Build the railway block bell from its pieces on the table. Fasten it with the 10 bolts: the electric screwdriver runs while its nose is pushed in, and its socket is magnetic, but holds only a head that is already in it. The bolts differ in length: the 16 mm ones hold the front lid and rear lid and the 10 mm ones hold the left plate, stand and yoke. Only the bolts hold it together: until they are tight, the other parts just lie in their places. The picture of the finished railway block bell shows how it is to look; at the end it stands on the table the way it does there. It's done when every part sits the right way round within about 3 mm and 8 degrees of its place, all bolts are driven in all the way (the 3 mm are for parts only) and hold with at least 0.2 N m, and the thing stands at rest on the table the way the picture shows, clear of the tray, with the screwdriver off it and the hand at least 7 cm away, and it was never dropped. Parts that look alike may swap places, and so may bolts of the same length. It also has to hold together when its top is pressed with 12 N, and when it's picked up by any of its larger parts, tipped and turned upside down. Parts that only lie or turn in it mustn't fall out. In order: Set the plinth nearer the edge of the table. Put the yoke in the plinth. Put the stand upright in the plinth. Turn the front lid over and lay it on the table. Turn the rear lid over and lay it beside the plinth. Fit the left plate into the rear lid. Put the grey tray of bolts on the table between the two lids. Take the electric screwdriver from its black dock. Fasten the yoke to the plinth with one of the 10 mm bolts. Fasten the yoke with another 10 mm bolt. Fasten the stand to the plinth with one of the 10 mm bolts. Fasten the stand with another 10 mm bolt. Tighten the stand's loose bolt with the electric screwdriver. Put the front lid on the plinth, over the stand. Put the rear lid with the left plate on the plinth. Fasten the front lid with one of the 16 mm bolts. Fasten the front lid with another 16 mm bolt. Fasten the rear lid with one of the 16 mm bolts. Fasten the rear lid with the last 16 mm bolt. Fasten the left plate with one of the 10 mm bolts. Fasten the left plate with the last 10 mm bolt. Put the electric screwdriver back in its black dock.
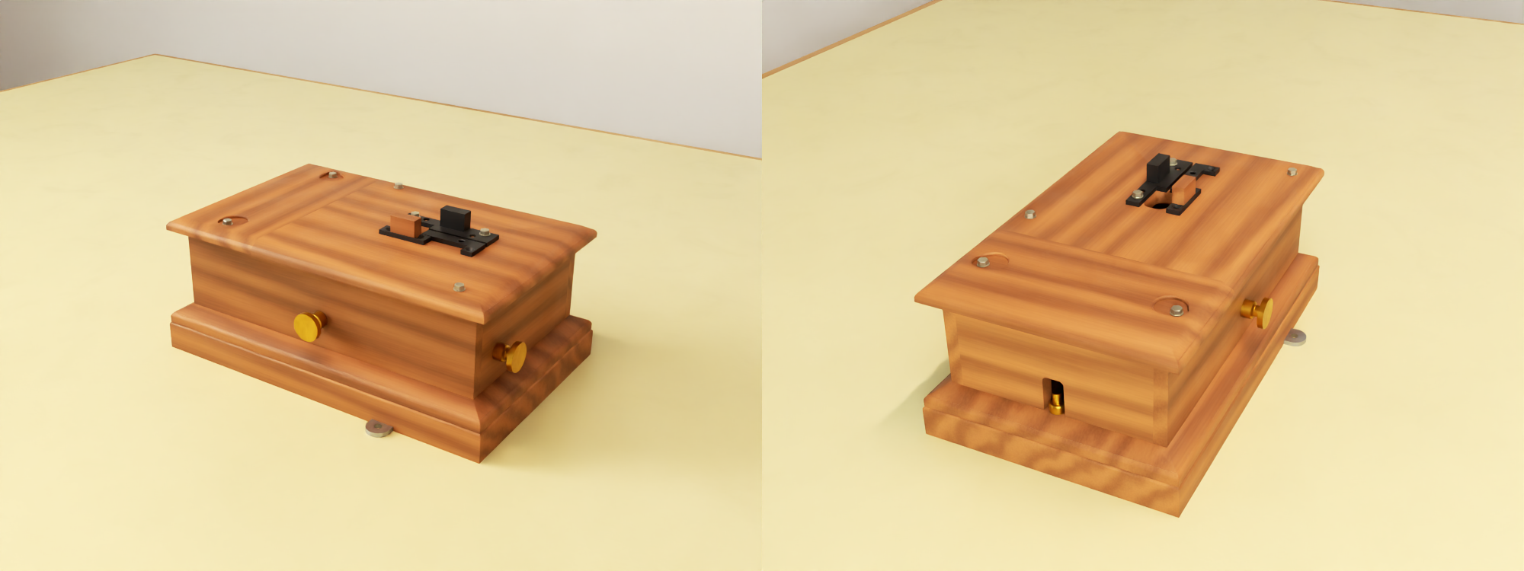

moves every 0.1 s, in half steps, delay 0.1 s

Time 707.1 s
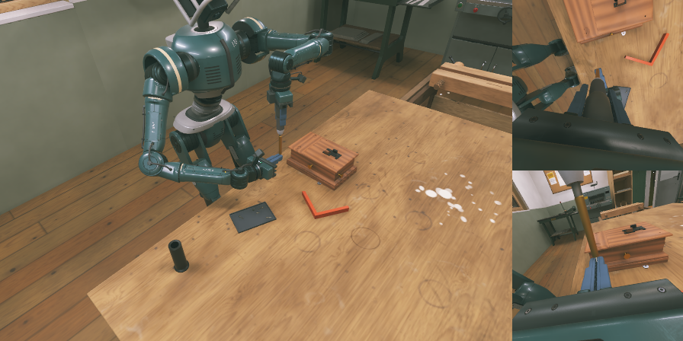C540 R513697501569514571571499430001e401676469 L513658500499600501528501404035e555612562

L500502500
L500500500
L500498500
L499496502
hold
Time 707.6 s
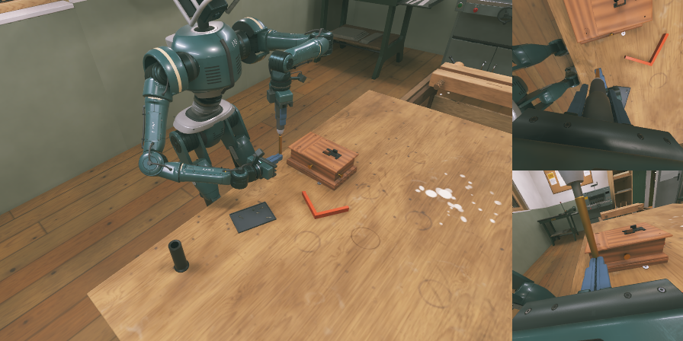C540 R513697501569513571572499430001e401676469 L513657500500600501528501404035e555611562

hold
R500500500 L500500500
hold
hold
hold
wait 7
